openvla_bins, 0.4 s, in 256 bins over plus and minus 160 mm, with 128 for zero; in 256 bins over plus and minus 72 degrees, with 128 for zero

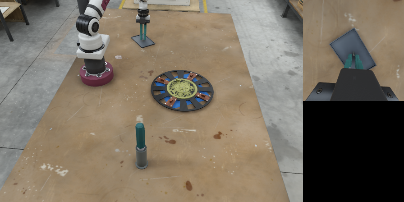R -53 -402 1555, -3 84 55, -99 -8 8, 10. Camera 1563, 0 -72 -69

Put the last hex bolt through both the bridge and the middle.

128 130 130 128 128 128 32
